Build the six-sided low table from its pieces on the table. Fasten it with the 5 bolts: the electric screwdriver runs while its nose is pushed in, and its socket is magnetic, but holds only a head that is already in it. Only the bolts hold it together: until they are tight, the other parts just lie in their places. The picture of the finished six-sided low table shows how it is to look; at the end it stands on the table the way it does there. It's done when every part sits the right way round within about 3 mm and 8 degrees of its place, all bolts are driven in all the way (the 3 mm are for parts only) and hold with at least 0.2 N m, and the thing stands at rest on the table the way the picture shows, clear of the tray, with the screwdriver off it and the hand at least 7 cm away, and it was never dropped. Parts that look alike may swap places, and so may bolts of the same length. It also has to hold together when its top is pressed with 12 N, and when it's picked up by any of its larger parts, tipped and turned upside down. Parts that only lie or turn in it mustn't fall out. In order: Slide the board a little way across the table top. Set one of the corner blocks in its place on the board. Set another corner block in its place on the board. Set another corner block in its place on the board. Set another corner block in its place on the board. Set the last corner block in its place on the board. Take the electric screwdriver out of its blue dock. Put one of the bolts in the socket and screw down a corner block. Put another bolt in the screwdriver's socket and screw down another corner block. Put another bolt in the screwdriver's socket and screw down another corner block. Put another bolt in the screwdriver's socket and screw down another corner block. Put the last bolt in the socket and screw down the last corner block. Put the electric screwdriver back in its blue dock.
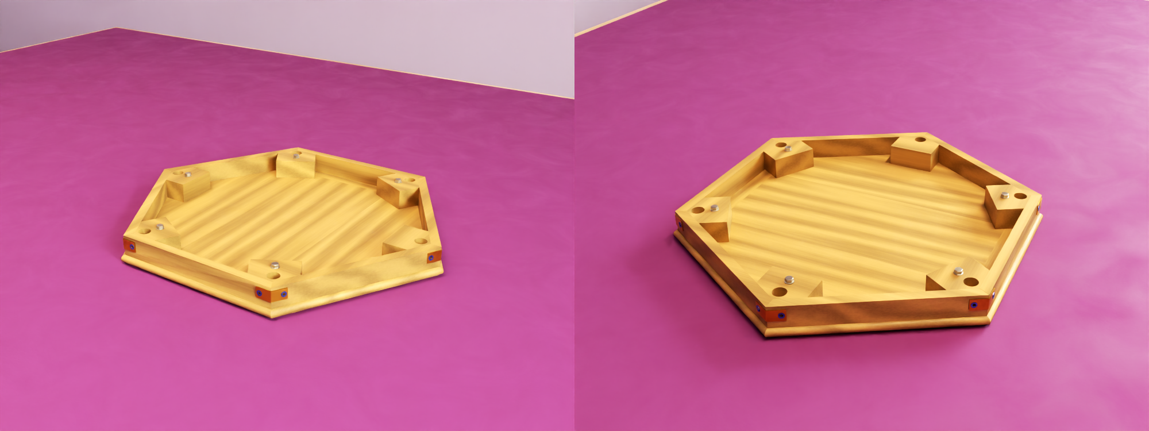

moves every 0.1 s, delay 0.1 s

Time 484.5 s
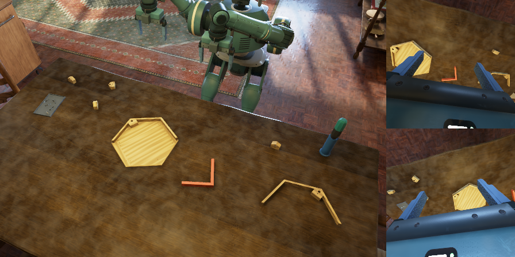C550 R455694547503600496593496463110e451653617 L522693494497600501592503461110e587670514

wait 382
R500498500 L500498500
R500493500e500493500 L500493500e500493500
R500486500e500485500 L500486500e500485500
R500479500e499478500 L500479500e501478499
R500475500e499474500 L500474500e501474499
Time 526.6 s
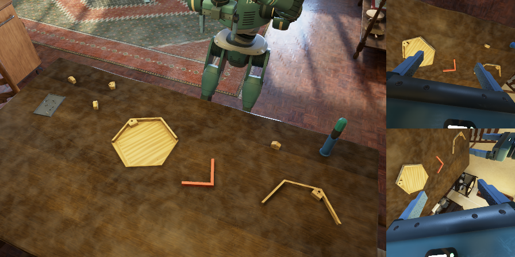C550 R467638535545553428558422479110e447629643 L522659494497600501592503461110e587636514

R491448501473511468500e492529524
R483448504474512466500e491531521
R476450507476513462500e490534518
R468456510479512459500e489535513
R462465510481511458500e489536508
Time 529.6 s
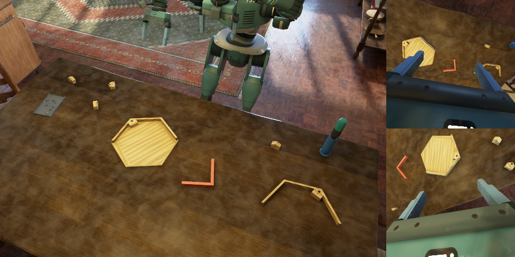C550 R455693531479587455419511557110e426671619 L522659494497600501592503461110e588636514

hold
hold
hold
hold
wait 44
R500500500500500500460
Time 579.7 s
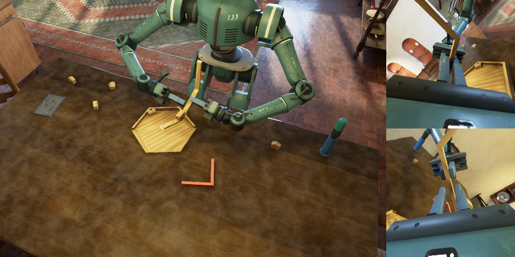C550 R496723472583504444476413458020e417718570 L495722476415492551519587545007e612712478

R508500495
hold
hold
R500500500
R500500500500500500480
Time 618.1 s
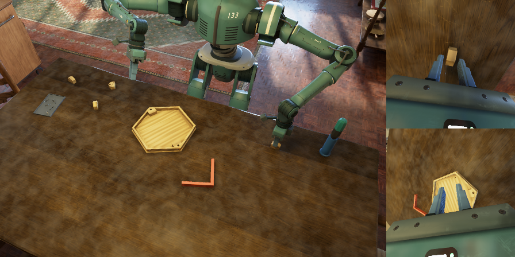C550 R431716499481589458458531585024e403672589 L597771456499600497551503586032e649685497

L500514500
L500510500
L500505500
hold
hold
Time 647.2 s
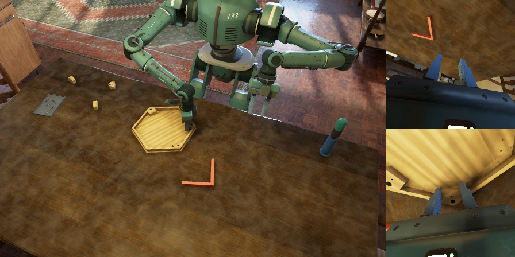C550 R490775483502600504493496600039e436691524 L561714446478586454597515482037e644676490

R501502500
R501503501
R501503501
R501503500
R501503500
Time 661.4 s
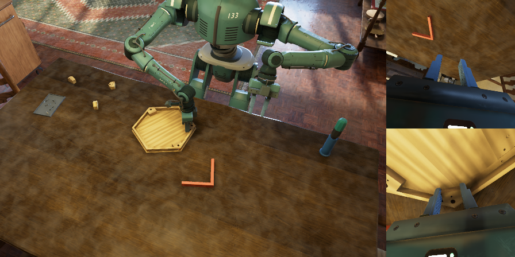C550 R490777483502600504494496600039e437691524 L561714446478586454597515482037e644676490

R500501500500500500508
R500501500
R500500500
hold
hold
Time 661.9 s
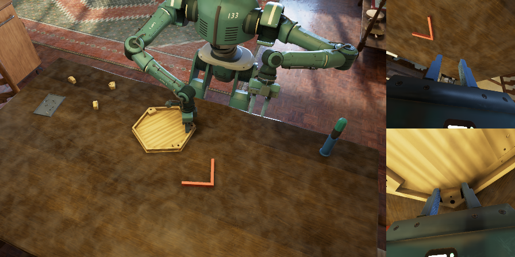C550 R490778483502600504493496600047e437692524 L561714446478586454597515482037e644676490

hold
R500498500
R500494500
R500488500
R499483500
R496479501501502500500
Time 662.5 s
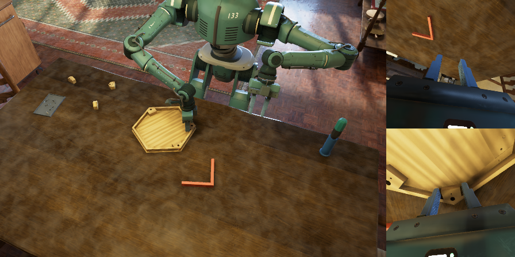C550 R490774483502600504494496600047e436690524 L561714446478586454597515482037e644676490

R492476502501504500493
R484477504500508500500
R476480506500512500500
R466483509500516500500e474486521
R459487511500520500500 Le500498500
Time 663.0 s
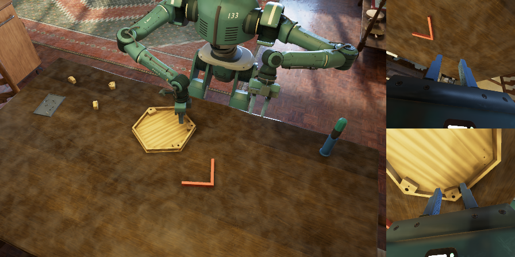C550 R482763485502600504507496600040e429684528 L561714446478586454597515482037e644676490

R455489512500522500500
R454490513500523500500
R455494513501523500500 L500502501
R454494512500523500500
R454496512500523500500
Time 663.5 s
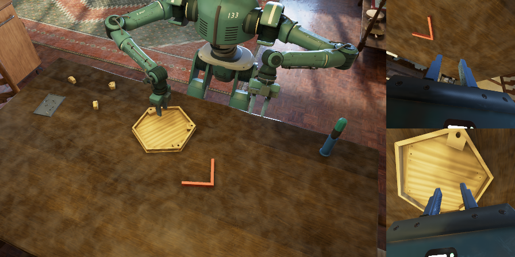C550 R462758492504600503542496591040e415679544 L561714446478586454597515482037e644676490

R454497513500523500500
R454498513500523500500
R453500513500523500500
R453502512501523500500
R453503512501523500500
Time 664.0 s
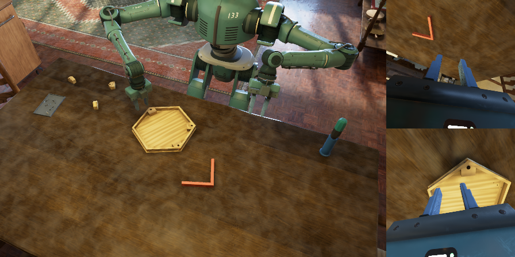C550 R436757500505600500578496562040e407678562 L561714446478586454597515482037e644676490

R455504512500523500500
R456504512500522500500
R461504510500519501500e497498516
R468504508500516501500
R478502506500511500500
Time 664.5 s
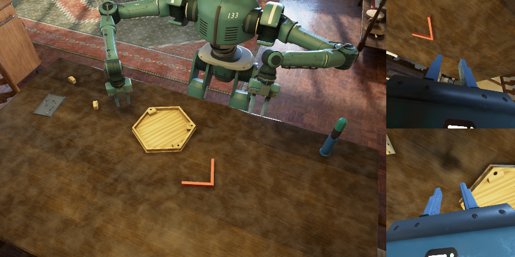C550 R414759506505600499596496529040e404678574 L561714446478586454597515482037e644676490

R486502504500507500500
R493501502
hold
R500500500500500500500
R500500500
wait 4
B500499500
B500495500
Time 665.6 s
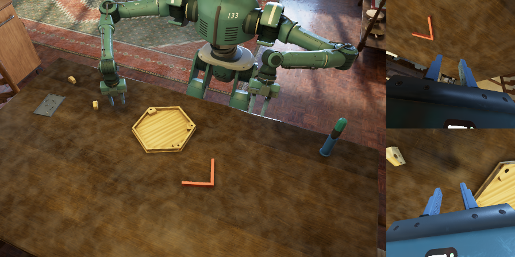C550 R409759507505600498598496520040e404678576 L561714446478586454597515482037e644676490

B500488500
B500481500
B500475500
B500470500
B500467500
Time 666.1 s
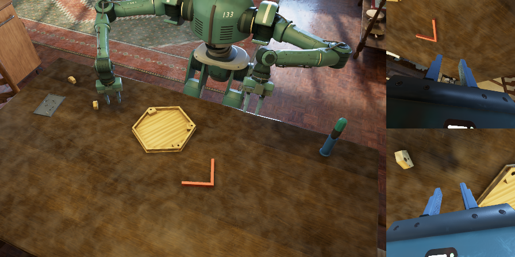C550 R403759510505600498598496520040e397678579 L555714448478586454597515482037e638676492

B500464500
B500464500
B500465500
B500466500
B500469500
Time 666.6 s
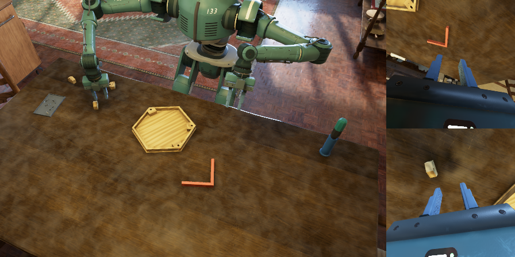C550 R388759516505600498598496520040e380678586 L539714455478586454597515482037e621676499

B500474500
B500480500
B500487500
B500494500
hold
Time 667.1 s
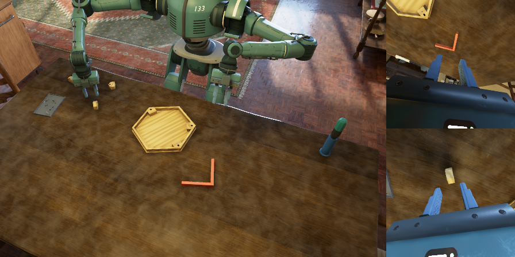C550 R375759521505600498598496520040e369678590 L526714460478586454597515482037e609676504

hold
hold
hold
hold
hold
hold
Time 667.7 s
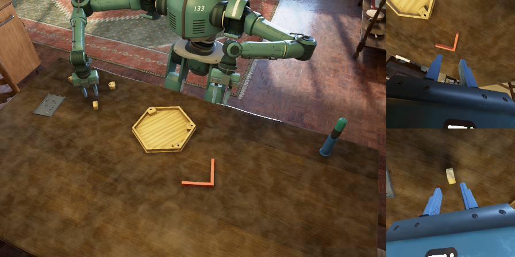C550 R374759521505600498598496520040e369678590 L526714460478586454597515482037e609676504

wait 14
R500502500
R500505500
R500509500
R500512500
R500514501
R500515501
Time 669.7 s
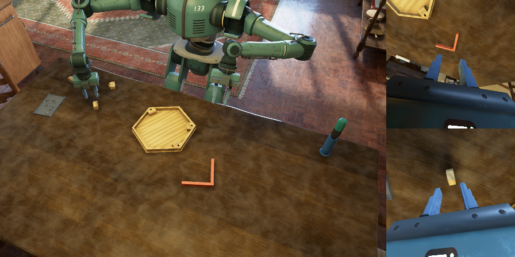C550 R374763521505600498598496520040e369680590 L526714460478586454597515482037e609676504

R500512500
R500509500
R500505500
hold
hold
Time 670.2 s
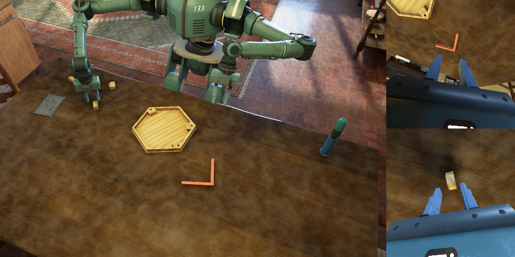C550 R374768522505600498598496520040e369682589 L526714460478586454597515482037e609676504

hold
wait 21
R500503500
R501506501500500500491
R501512501
R501516502
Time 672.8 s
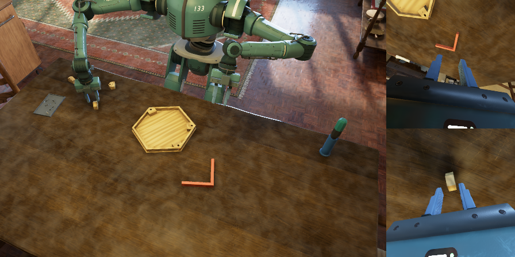C550 R375770522505600498598496520031e369682588 L526714460478586454597515482037e609676504

R501518501
R500517501
R500515500
R500511500
R500506500
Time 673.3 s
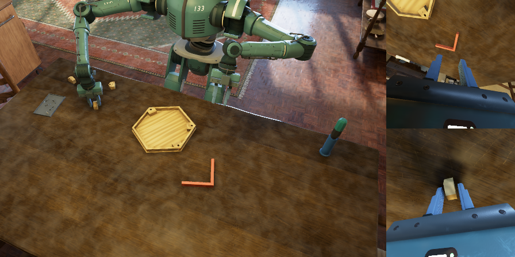C550 R375778522505600498598496520031e370685587 L526714460478586454597515482037e609676504

hold
hold
R500500500500500500469
hold
hold
hold
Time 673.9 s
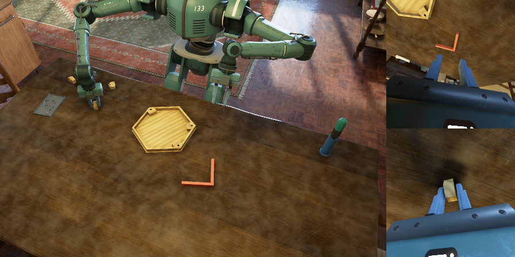C550 R375779522505600498598496520025e370686586 L526714460478586454597515482037e609676504

hold
hold
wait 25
R500499500 L499500500500500500521
R500497500 L496499501502499502500
R500493500 L492497502504497504500
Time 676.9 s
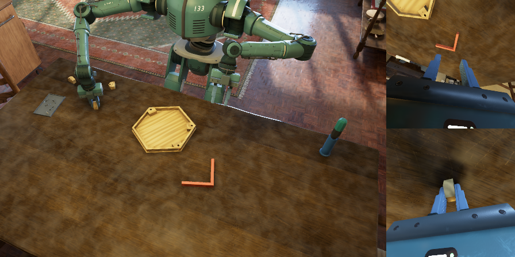C550 R375779522505600498598496520019e370686586 L526714460478586454597515482046e609676504

R500487500 L485494504508495506500
R501481500500499500500 L478492506511493508500
R505476498499496499500e498488506 L470489508516491511500
R511473496497491498500 L465489510519489513500
R519472492494485497500 L461489511521487514500
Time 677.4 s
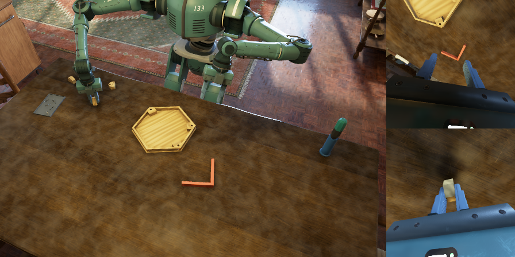C550 R376770522506600497597495524019e369683588 L515710463470590469595531499058e603675498

R527473488492479496500 L460491512523486513500
R535473484490474496500 L460492513524486512500
R540474482487470496500 L460494513525486511500
R543475481486469497500 L460497512526486509500
R544476481485469498500e500495497 L460500512525487507500
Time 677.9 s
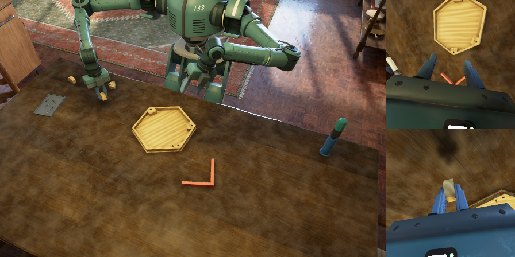C550 R392757514516597484577498563019e369679591 L495708470454589498582543538058e590676489

R544477481484469499500 L461503511524489506500
R544477482483469500500 L464505511522490505500
R543479482482470501500 L468509510518492504500
R542479482481470503500 L472511509513494502500
R542481482480471504500 L478515508508496501500
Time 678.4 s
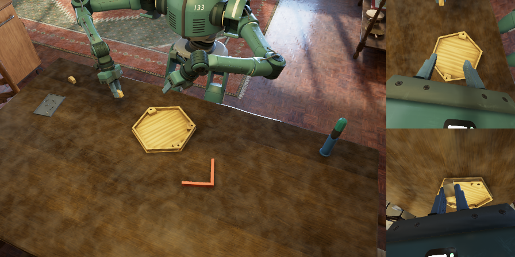C550 R412746503528591470537519591019e369678589 L478710476446581521570530565058e576682483

R542481483479472505500e502499487 L483517507504498501500
R543482483478473506500 L488517506502499501500e493505498
R543482482478474507500 L491513504
R542483482477475508500 L494507503
R542485483476476509500 L497506502
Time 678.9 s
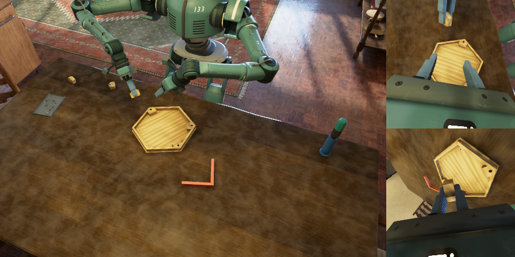C550 R437735491539579452483557580019e370679581 L469718480444579525567525570058e570685482

R542486483476477510500 L499503501
R539487484477480510500
R533489486480483509500 L500500500
R527491490483487507500
R518494493488491505500
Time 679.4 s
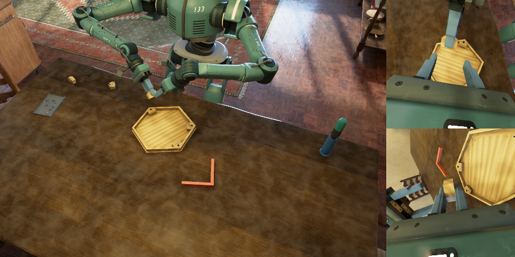C550 R456727483546565440450575544019e374682570 L468720480444579525567525570058e569686482

R511496496493495503500
R505498497497498501500
R502500499499499500500
R500500500
R499500500
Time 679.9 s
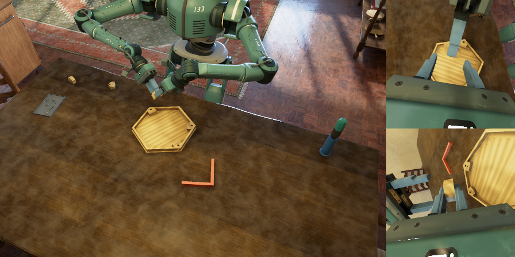C550 R462725480549560437443577529019e376684566 L468720480444579525567525570058e569686482

hold
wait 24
L499501500
L498503501
L496506502500500500494
L494508503
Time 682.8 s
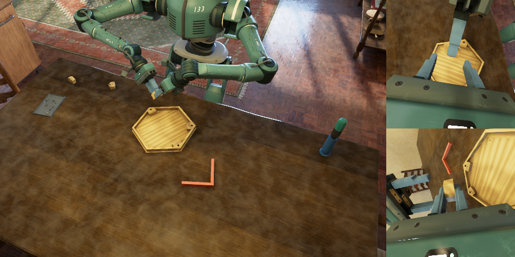C550 R462725480549560437443577529019e376684566 L468720480444579525567525570058e569686482

L493510503
L493511503
L493510503
L494509503
L495507503
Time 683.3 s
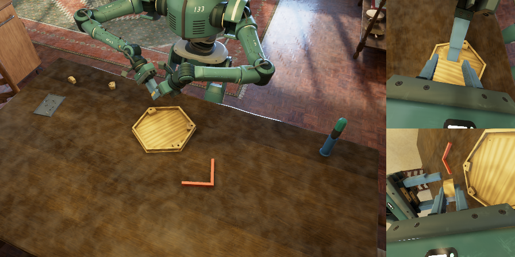C550 R462725480549560437443577529019e376684566 L465724482444579525567525570052e566689481

L496505502
L498503501
hold
hold
L500500500500499500460
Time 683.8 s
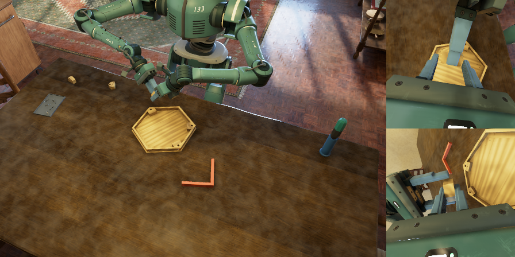C550 R462725480549560437443577529019e376684566 L463727483444579525567525570052e565690481

L500500500500500500460
L500500500500500500460
L500500499500500500460
hold
hold
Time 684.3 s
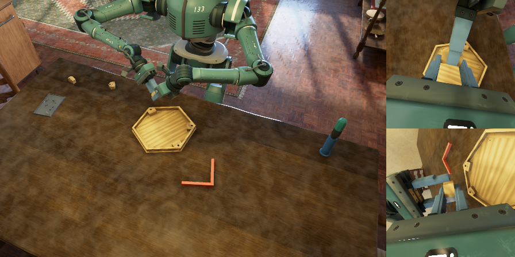C550 R462725480549560437443577529019e376684566 L463727483444579525566525570040e565690481

L500500500
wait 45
R500500500500500500518
hold
hold
hold
hold
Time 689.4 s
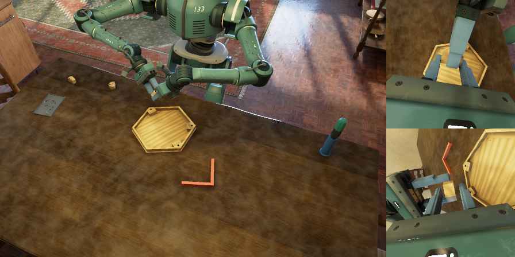C550 R462725480549560437443577529037e376684566 L463727483444579525566525570040e565690481

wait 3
R499499501
R497497504
R495494507
R492490511
R490487515
R486485518500501501500
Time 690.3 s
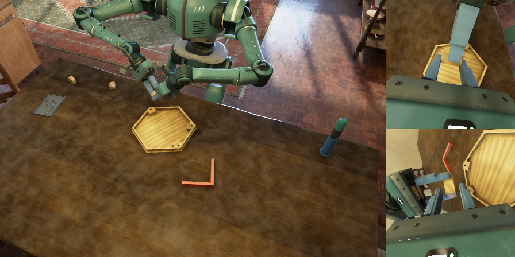C550 R460723483549560437443577529037e374682570 L463727483444579525566525570040e565690481

R482484520501501501500e490482527
R476484520503503502500 L501501502498502500500
R471485519505506504500 L503504504496505499500
R464488518508509507500 L505508507492510497500
R458489518509512509500 L507511510488514496500
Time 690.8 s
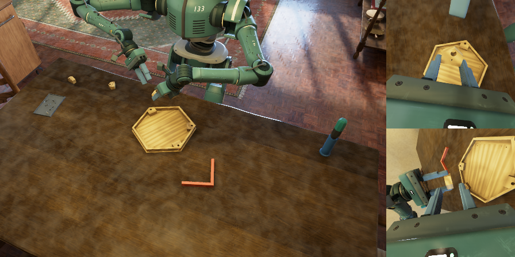C550 R450715492545563437443575533037e370674584 L463728483444579525568527569040e565690481

R454492518511514510500 L510515514485519494500
R451495517511516510500 L512518517482523493500
R450499516511516511500 L513522518482525492500
R449503517511517512500 L514525519483526491500
R450506517511517512500e500495514 L514529518484528490500
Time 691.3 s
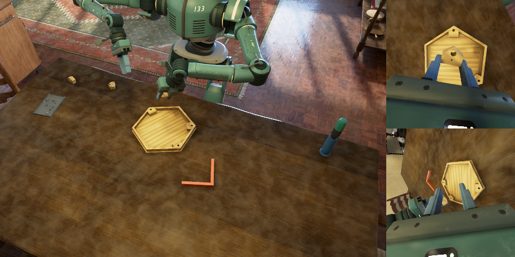C550 R424711502517580442443556561037e368669597 L468736490461590518589532531040e562688481

R452507516509517511500 L514531518485528490500
R457508514508515510500 L514535517487528489500
R465507512507512508500 L514536517489527489500
R475506509505509506500 L512536515491524490500
R484504506503506504500 L510534512493520491500
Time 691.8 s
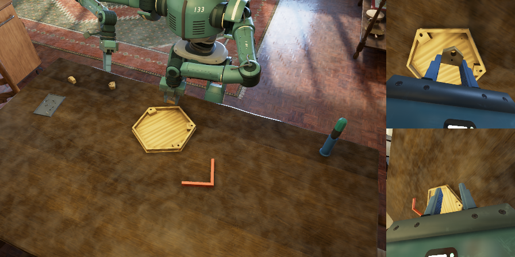C550 R400715511488588455454535582037e368669603 L474752498486599507596516477040e554690480

R492502503501503503500 L507530508495514493500
L505525505497509496500e490505503
L502517503499505498500
L500509501
L500505501
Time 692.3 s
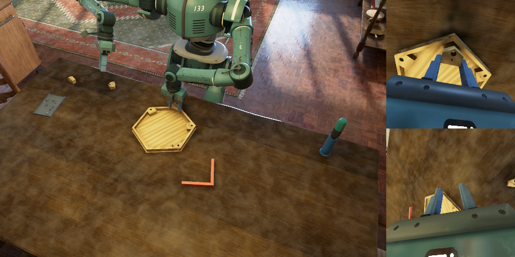C550 R396716513481589458457531585037e368668604 L477766502497600501589503454040e547693481

hold
L500500500
hold
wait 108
L500501500
L500503500
